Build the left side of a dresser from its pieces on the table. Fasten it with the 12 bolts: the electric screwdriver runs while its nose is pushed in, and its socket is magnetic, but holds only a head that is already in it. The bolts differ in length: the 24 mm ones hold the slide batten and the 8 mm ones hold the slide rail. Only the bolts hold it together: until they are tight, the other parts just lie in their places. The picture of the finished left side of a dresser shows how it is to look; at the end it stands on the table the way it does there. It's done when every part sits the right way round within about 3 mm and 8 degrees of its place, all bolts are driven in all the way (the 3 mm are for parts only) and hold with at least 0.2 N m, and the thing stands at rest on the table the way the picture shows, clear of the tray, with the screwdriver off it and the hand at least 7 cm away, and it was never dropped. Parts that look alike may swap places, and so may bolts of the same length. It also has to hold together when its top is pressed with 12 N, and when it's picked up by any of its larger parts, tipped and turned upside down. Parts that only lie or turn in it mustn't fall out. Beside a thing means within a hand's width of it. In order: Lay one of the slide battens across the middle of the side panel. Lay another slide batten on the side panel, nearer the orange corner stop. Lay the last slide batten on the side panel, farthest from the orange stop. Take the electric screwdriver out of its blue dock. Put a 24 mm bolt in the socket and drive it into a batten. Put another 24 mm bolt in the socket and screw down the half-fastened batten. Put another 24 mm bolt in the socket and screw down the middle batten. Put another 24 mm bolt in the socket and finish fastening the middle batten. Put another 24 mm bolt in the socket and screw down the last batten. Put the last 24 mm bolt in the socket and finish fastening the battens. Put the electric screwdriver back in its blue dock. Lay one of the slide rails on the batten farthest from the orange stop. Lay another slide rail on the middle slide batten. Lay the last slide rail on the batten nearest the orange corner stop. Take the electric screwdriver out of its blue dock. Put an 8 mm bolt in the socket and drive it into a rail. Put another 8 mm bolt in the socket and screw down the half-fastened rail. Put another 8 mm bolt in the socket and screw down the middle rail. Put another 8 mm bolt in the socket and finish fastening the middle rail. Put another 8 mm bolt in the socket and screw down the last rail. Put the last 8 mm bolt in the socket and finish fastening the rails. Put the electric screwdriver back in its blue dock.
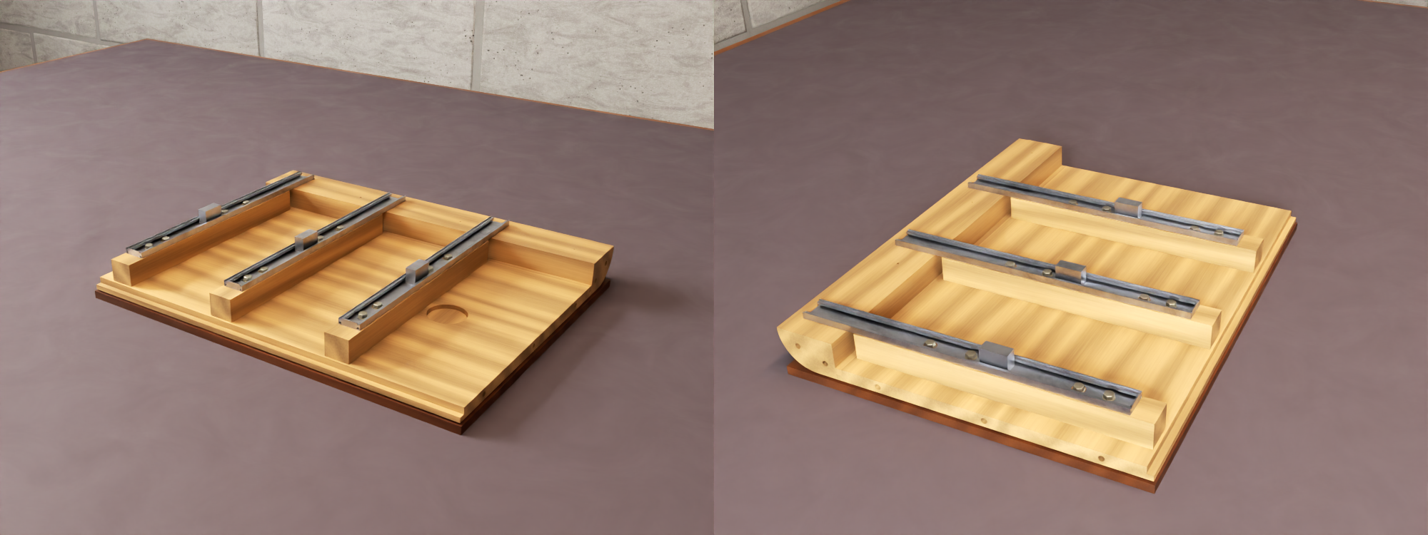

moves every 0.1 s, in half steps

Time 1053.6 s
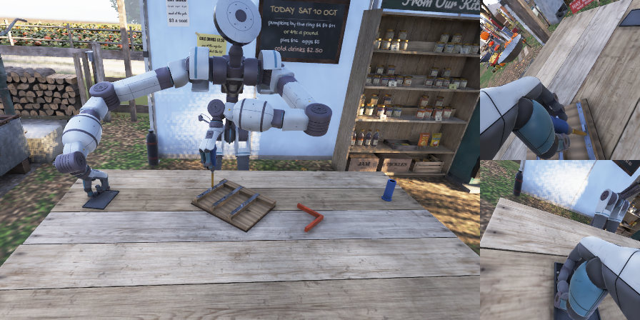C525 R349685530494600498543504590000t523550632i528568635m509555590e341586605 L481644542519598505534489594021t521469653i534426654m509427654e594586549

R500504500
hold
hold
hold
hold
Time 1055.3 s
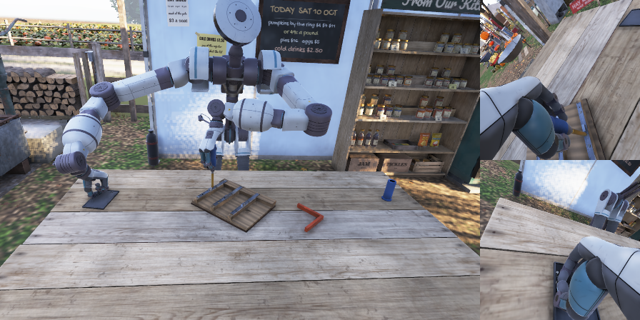C525 R349685530494600499543504590000t524551632i528567635m509555581e341586605 L481644542519598505533489594021t521469653i533426654m509427654e594586549

R500494500m500500501
hold
L500498500
Rm500500501 Lt499474492
hold
hold
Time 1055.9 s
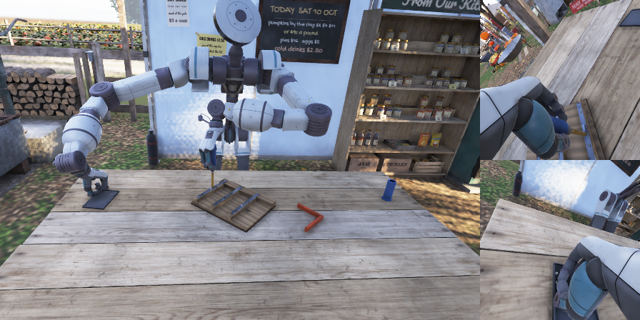C525 R349684530494600499543504590000t524550632i528567635m509555582e340586605 L481644542519598505534489594021t521469653i533426654m508427654e594586549

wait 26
R500496500 L500494500
R500482500 L500482500
R503462499 L498466499
R510440497501504498500t500503499 L490452494500506500500
R519428495502510494500 L478446485501514498500
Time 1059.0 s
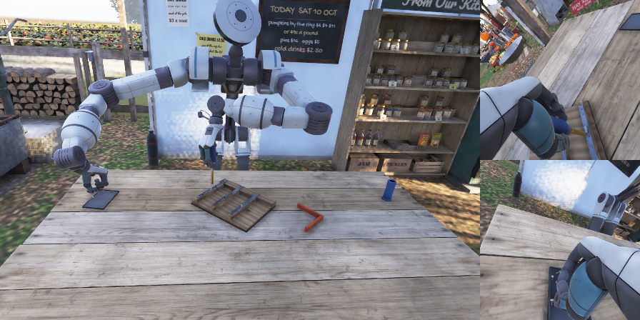C525 R350677530495600499544504590000t524551632i528567635m509555583e339583606 L480638542519598505535489593021t521469653i533426654m508427654e594584548

R529436492503522488500 L460448471501526498500e481456484
R536452491505530483500 L445450461500534500500
R539460488504534480500 L437454453499536502500
R539460488504536478500 L437454453499538502500
R541460488504536478500 L441452453499538502500e474462485
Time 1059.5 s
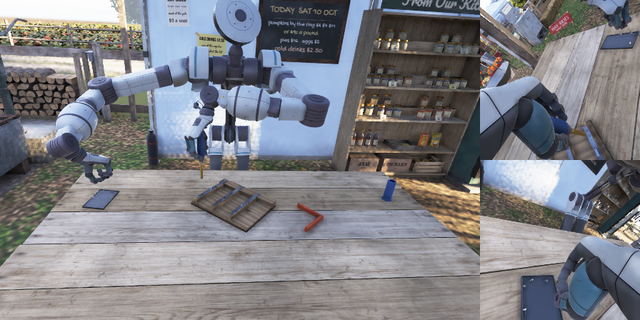C525 R358664528506600501562496578000t524551633i528567635m509555583e338580608 L468627533521598500556488582021t521469653i533426654m508427654e587574544

R541460488506536479500 L442450456499538502500
R540466490506536479500 L440454457501538503500
R540468492508536480500 L433456456501538503500
R538472491511536478500 L433456456499538502500
R539474488513534479500 L435454457499538502500e457472489
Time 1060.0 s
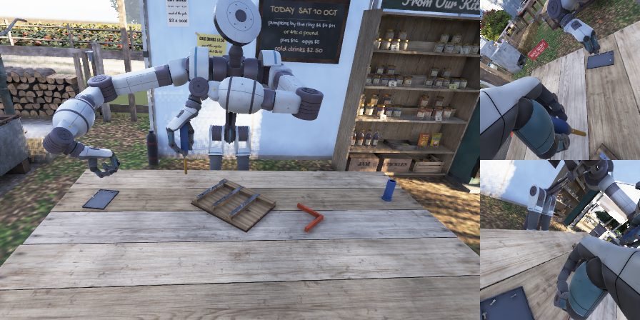C525 R369655525523597503581479554000t524551633i528567635m509555583e336578611 L453616521520598493580488558021t521469653i533426654m508427654e577566540

R537478487516534481500 L443456458499536502500
R539482488518534481500 L451460461499534502500
R537484489518532481500 L459470469499528502500
R536486491518532481500 L468484477499520502500
R533486492521532480500 L483502489499510502500
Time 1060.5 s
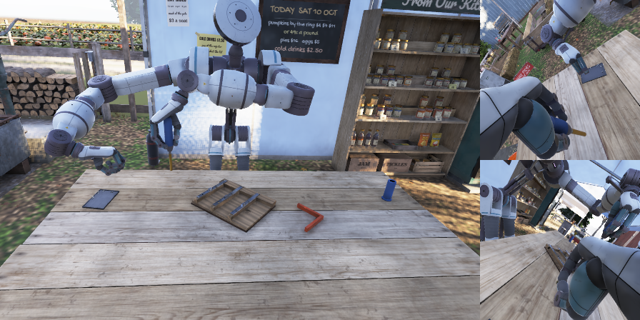C525 R381648522541591509588458521000t524551633i528567635m509555583e336579612 L439606510516598488594488531021t521469653i533426654m508427654e567562538

R535488494521532480500 L495514496
R537488493520532482500e494490515 L500512500
R538488491520532482500
R536490491522530483500
R533494492524528482500
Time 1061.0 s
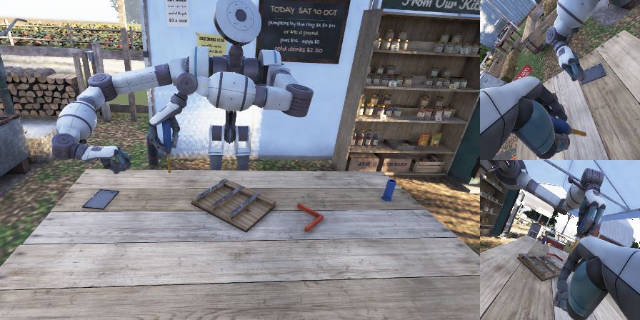C525 R391645520557581513582444488000t524551633i528567635m509555583e335578615 L438608510515598487595489530021t521469653i533426654m508427655e567564538

R531496493526528482500
R533498494526526482500
R533500494526526482500
R533500492527526481500 Li498513495m500512494
R533502492529526481500
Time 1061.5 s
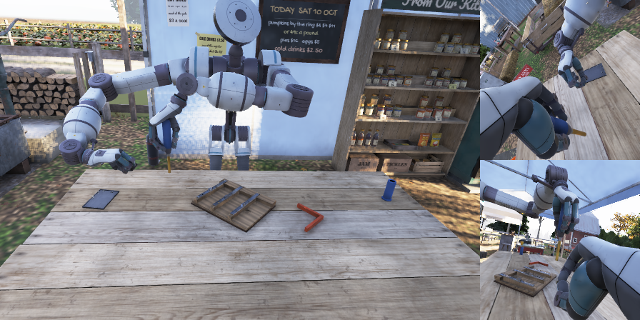C525 R399643519570570516569440459000t524551633i528567635m509555583e334578618 L438608510515598487595489530021t521469653i533426654m509427654e567564538

R536506491528524483500
R533504492528524483500 Lm499512495
R532504495528524483500
R531504497528524483500
R534506496528524483500
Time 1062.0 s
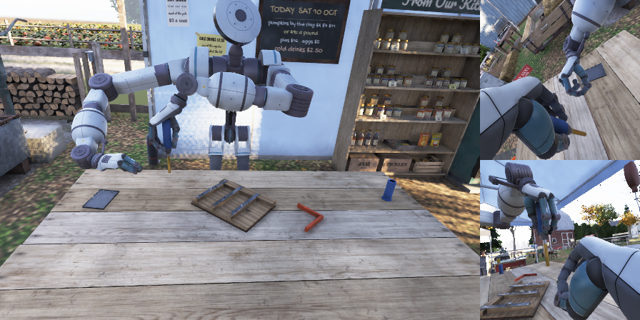C525 R408643517582554517549446432000t524551633i528567635m509555583e334579620 L438608510515598487595489530021t520469653i533426654m509427654e567564538

R533508492530524484500
R533510492530522484500
R533510492531520482500
R531512493531520482500
R531512493531520482500
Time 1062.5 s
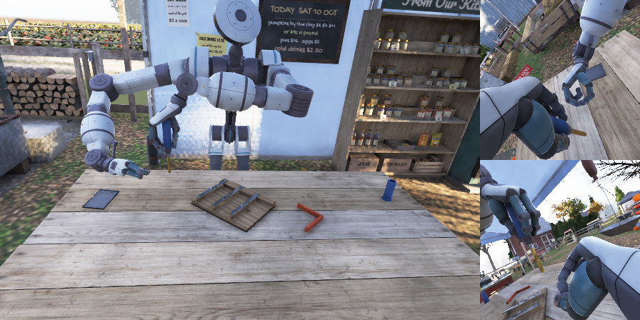C525 R417644515592537513528462412000t524551633i528567635m509555583e334580622 L438608510515598487595489530021t520469653i533426654m509427654e567564538

R530512495531518482500
R531512497533518483500
R529514497532518485500
R530514495532518485500
R532516495531518482500
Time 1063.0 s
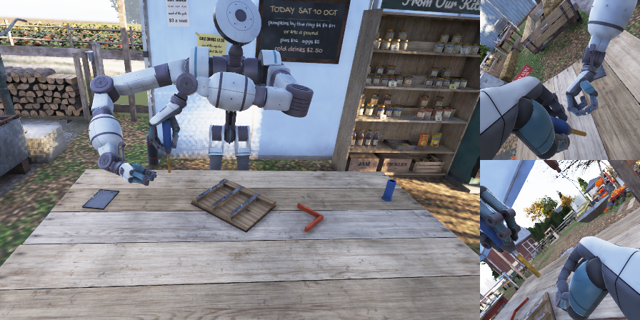C525 R425647513598520506509487401000t524551633i528567635m509555583e334582622 L438608510515598487595489530021t520469653i533426654m509427654e567564538

R532518495531520482500
R532516495530518484500 Lt501474492
R532510495529516486500
R534502496524514488500
R538488498516510493500
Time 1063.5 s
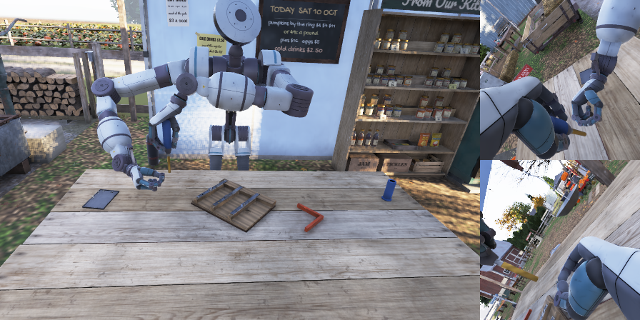C525 R434650511600504493493516402000t524551633i528567635m509555583e335585623 L438608510515598487595489530021t521469653i533426654m509427654e567564538

R540476497
R533474498i500498500
R522480498500500500500
R511492500t500503498
hold
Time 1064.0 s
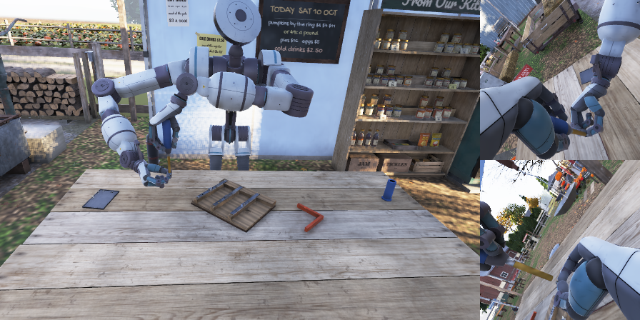C525 R441645511600503492491519402000t524551633i528566635m509555583e335586623 L438608510515598487595489530021t521469653i533426654m509427654e567564538

R500500500i500498499
hold
hold
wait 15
L502498501
L503500503
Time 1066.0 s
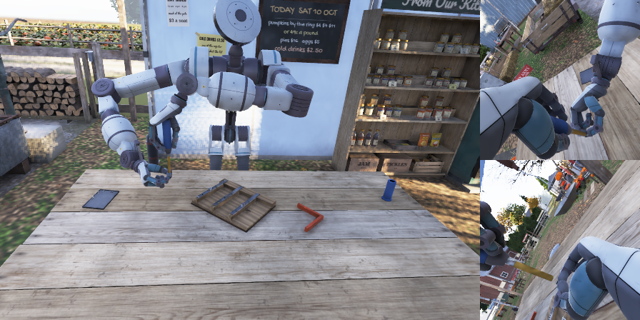C525 R441645511600503492491519402000t523551633i528566635m509555583e335586623 L438608510515598487595489530021t521469653i533426654m509427654e567564538

L505502504t502474492
L504504506
L502504505
L500506504
L499506502
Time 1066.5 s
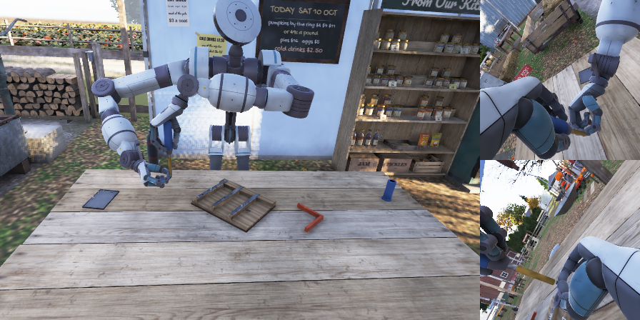C525 R441645511600503492491519402000t523551633i528566635m509555583e335586623 L439610511515598487595489530021t521469653i533426654m509427654e568565538

L498504499
L498502499
L498502499
L500502500
L500502500
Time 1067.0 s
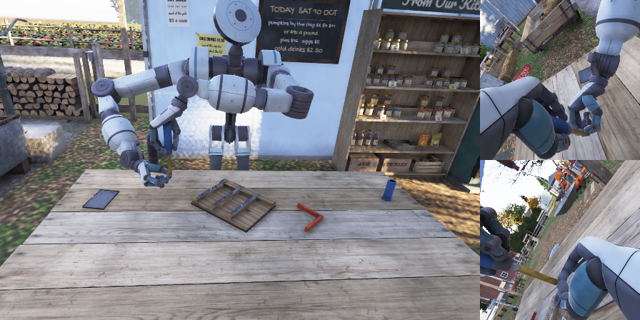C525 R441645511600503492491519402000t523551633i528566635m509555583e335586623 L439611511515598487595489530021t521469653i533426654m509427654e568565538

hold
Rt501504498
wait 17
Lt500474492
Ri500498500
L499494502
L500492500
L500490500
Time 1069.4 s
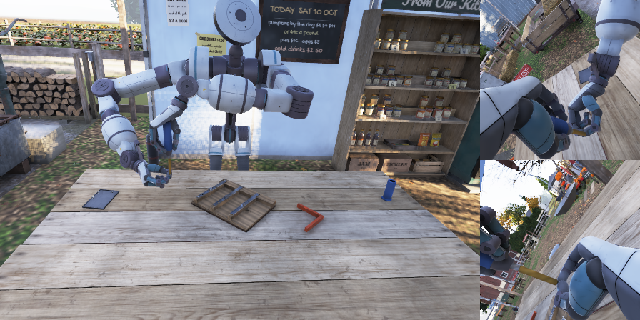C525 R441645511600503492491519402000t523551633i528566635m509555583e335586623 L438611511515598487595489530021t521469653i533426654m509427654e568565538

L503494499
hold
hold
L502500501
L502502501e504496500
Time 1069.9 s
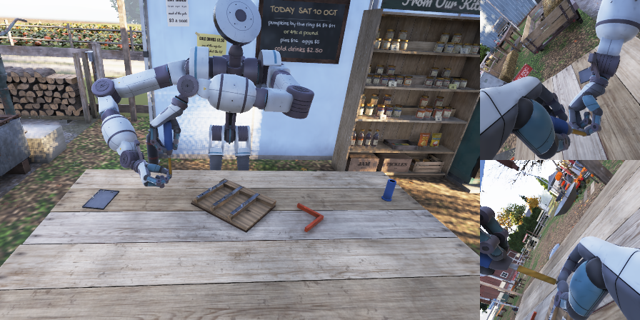C525 R441645511600503492491519402000t523551633i528566635m509555583e335586623 L439610511515598487595489530021t521469653i533426654m509427654e568565538

L502502501t500474493
L500500500
L500500500
hold
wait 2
Lt501474492
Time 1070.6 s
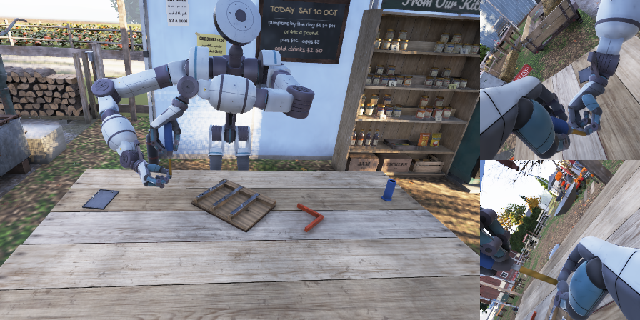C525 R441645511600503492491519402000t523551633i528566635m509555583e335586623 L439611511515598487595489530022t521469653i533426654m509427655e568565538

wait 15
L500500500
L500502500
L499504502
L497504501
L495506502m499512494
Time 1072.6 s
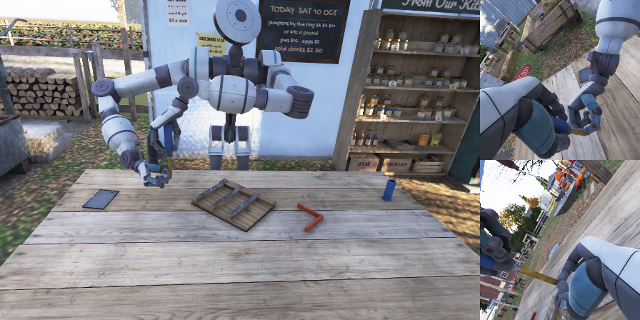C525 R441645511600504492491519402000t523551633i528566636m509555583e335586623 L439612511515598487595489530021t521469653i533426654m509427654e568565538

L495508502
L497510503
Rt503504497 L499508502
L499506502
hold
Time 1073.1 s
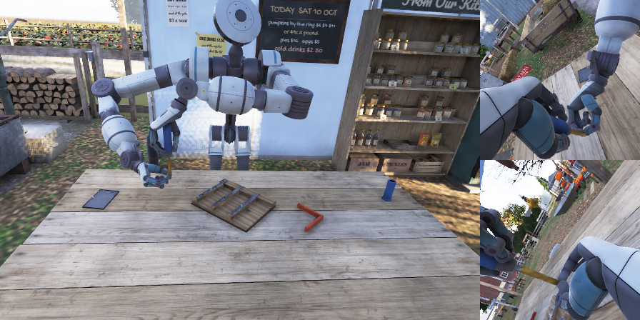C525 R441646511600503491491519402000t522551633i528566636m509555583e335586623 L438613511516598487595489530021t520469653i533426654m508428654e567566538

hold
hold
hold
hold
hold
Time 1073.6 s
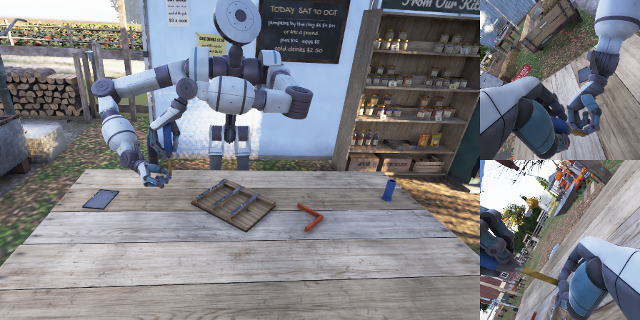C525 R441645511600503491491519402000t522552632i527567636m509555583e335586623 L438613511516598487595489530021t520469653i533426654m508428654e567566538

Rt503501500i501497498 L500504500
hold
hold
hold
L500500500
L502496501
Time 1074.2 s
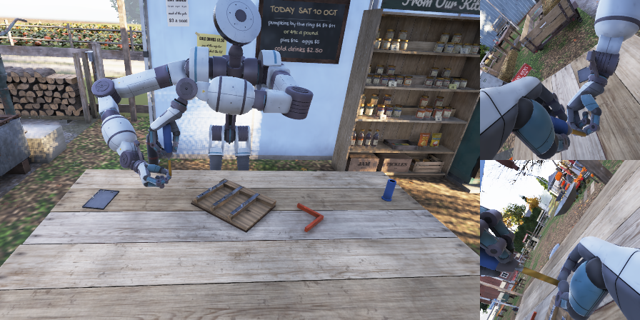C525 R441645511600503492491519402000t522552632i528566636m509555583e335586623 L438613511516598487595488530021t520469653i533426654m508428654e567566538

L504492500
L504488500
Rt501502499 L503486499
L501482498
L500480500
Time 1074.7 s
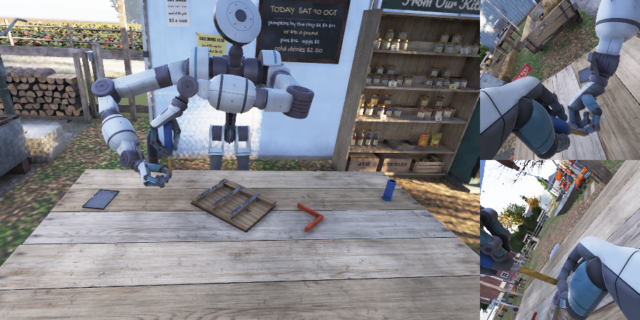C525 R441645511600503492491519402000t524552632i528565635m509555583e335586623 L439611511515598487595489530021t521469653i533426654m508428654e568565538

L500476500
Ri500498499 L502476501
Rt501503499m500500499 L502478501
Ri500497498m500501498 L502488501
Rm500501497 Lm500511495
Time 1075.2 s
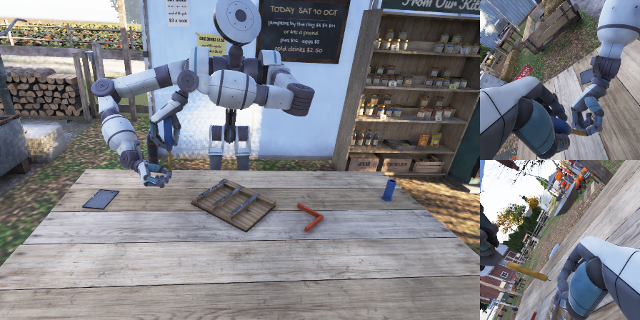C525 R441645511600503492491519402000t524552632i528565635m509555582e335586623 L439606511515598487595489530021t521469653i533426654m508428654e568563538

L500498500
Rm500500498
hold
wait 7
Lt502474492
hold
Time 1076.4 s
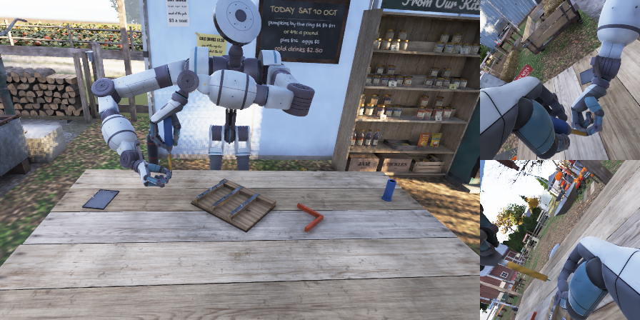C525 R441645511600503492491519402000t524552632i528565635m509556579e335586623 L439606511515598487595489530021t521469653i533426654m508428654e568563538

hold
hold
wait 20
R490500503 L504498501500498500500e504492500
R475500503 L509498506500494500500
R453502505499500504500 L516504509500488500500
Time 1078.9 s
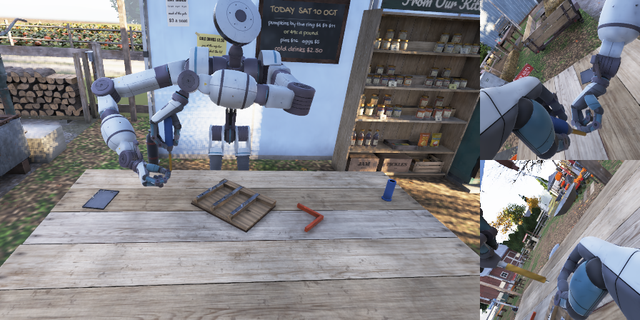C525 R439645511600504491491519402000t524552632i528565635m509556579e334584624 L440606511516598487594489532021t521469653i533426654m508428654e569562538

R437506507497502512500 L525518512500480500500
R427510510495502524500 L535532514500472500500
R424512513493502534500 L542540519502466501500t501474492
R419514513493504538500 L543544521502464501500
R417514514493504540500 L542546523500464500500
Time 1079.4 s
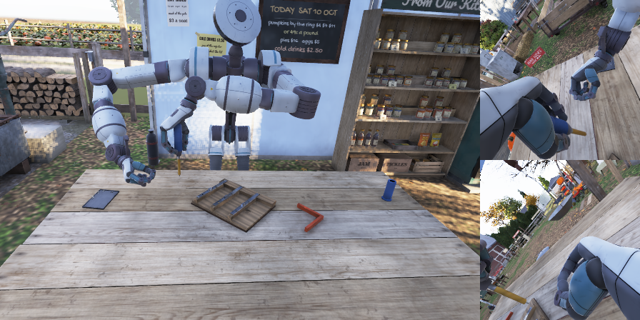C525 R422648513597521489486513402000t524552632i528565635m509556579e331570628 L448613514517598492585490552021t521469653i533426654m508428654e576566540

R419514515493504540500 L544548524500464500500e527522508
R421514514495502541500 L546546525500462500500
R421516514495502539500 L544546524500462500500
R419516515497502540500 L542550523501462498500
R416518516496502542500 L539546522501464498500
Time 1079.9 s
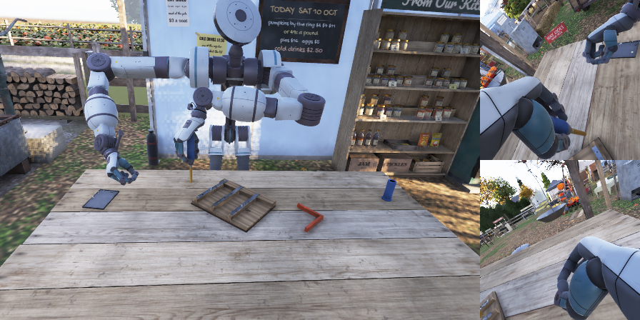C525 R401654516584553484481501402000t524552632i528565635m509556579e329554632 L459626521518598498563490577021t521469653i533426654m508428654e583574542

R416520516498500542500 L539544520501466498500e514524508
R421522516499500540500 L536544519501472498500
R422520516501500541500 L529544514499480497500
R421520514501498541500 L515540510501488498500
R418522512503498542500 L507532505
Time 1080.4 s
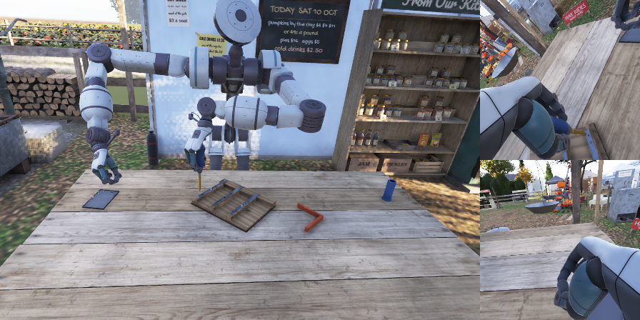C525 R379660520559579483482493402000t524552632i528565635m509556579e329544636 L468638526518598503543490590021t521469653i533426654m508428654e586582545

R413526513505498541500 L500524500
R412524515505498541500 L501518498
R412524515508496540500 L501510498
R413522513510496540500 Lt500474493m500511496
R412524515512496541500e503484488
